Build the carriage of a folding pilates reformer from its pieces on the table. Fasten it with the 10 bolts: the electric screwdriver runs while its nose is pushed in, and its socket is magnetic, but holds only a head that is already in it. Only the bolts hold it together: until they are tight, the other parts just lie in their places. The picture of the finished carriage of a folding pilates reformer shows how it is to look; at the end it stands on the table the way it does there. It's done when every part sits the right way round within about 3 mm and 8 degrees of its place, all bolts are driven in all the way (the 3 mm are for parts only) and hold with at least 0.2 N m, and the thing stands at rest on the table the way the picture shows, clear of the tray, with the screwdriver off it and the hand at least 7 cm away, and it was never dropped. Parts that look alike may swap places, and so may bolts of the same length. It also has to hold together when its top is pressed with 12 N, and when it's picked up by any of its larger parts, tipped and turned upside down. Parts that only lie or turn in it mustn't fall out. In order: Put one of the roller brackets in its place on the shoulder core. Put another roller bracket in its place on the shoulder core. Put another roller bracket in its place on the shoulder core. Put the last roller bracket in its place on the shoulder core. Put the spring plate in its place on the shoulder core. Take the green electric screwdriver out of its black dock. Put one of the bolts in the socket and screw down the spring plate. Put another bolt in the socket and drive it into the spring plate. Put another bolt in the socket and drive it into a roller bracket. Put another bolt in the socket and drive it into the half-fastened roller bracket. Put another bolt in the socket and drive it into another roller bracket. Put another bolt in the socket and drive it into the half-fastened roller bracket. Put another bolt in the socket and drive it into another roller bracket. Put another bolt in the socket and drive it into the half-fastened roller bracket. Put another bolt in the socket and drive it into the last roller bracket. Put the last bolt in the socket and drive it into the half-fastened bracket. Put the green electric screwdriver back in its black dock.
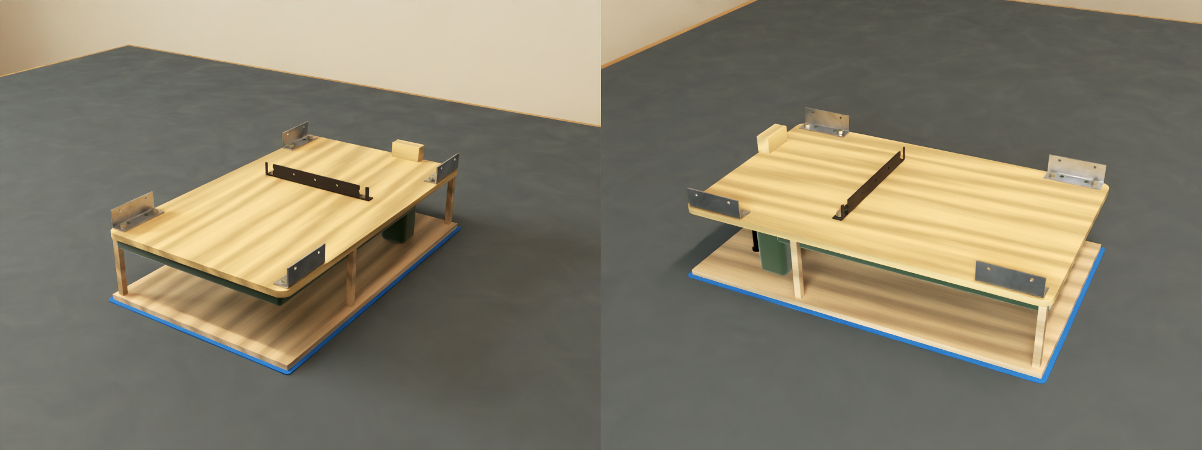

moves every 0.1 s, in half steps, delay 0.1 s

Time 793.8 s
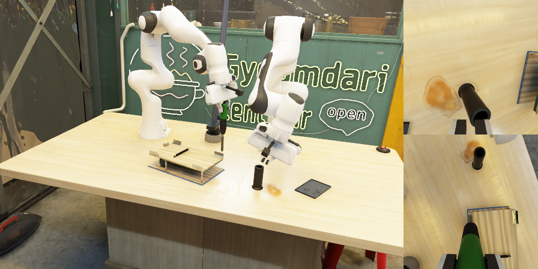C520 R530608619519597485438500422030e449520711 L571648568469595505415470543009e600521651

L551508505510466492500
L551510505510466492500
L550512503508466493500
L550514503508466493500
L550514503508466493500
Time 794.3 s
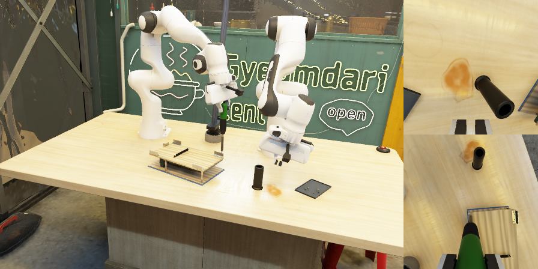C520 R530608618519597485438500422030e449520711 L585650569474596505404474511009e602521652

L549516501510466492500
L551516501510466492500
L549516501508466493500
L548514504506464494500
L549516506507464491500
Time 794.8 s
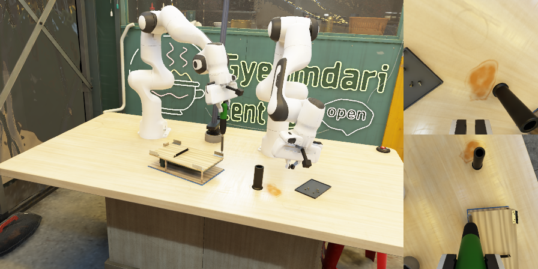C520 R530608618519597485438500422030e449520711 L598654570479598505404481478009e605521649

L551516507507464491500
L550516508506466494500
L550514510504466494500
L551516511505464492500
L552516513505464492500
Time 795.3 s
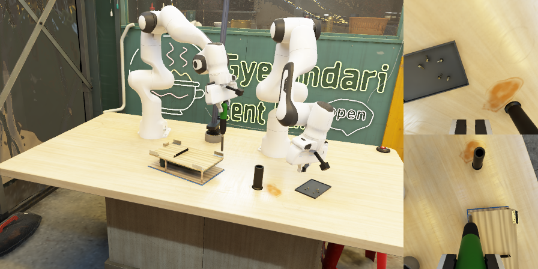C520 R530608618519597485438500422030e449520711 L612658572484599505416489446009e607522647

L552516513505464492500
L550516510504466492500
L546522509504468492500
L539526509504472494500
L532526507502476495500
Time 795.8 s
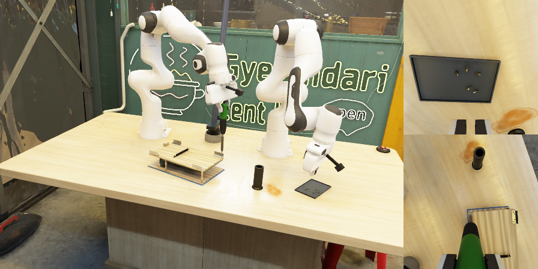C520 R530608618519597485438500422030e449520711 L624663575488599505435496424009e609524644

L524524506502482495500
L517524507501488497500
L510522503501494497500
L503516501
L500510500
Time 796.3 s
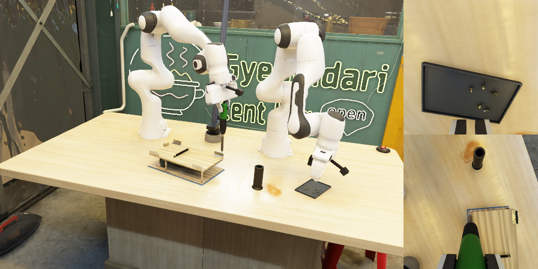C520 R530608618519597485438500422030e449520711 L630670577491599506447500415009e609527638

hold
hold
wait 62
R500502500 L500504500
R498506501 L500514500
R497512503 L498526501
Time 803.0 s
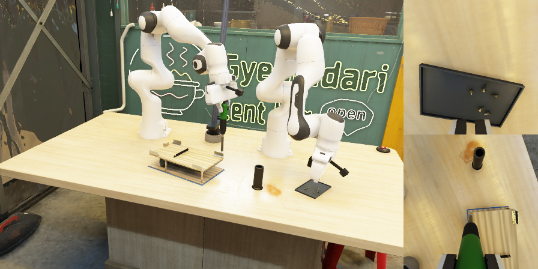C520 R530609618519597485438500422030e449520711 L630671577491599506447500415009e609527636

R497516503 L498536501
R499518504501500502500 L497536499
R501514504 L498530501
R501508504 L500518500
R501504502 L500510500
